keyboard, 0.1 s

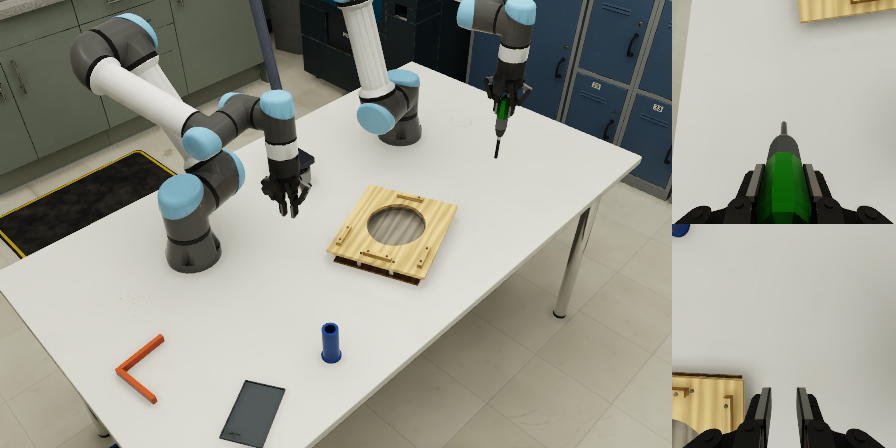R -148 1010 1248, 2 99 -14, -92 8 38, 21. L 440 926 1563, -1 100 0, -85 -1 52, 30. Camera 1202, -2 65 76, 100 3 0

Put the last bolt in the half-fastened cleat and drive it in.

R> a15 r1 s16 i2 e3 l1 L> x12
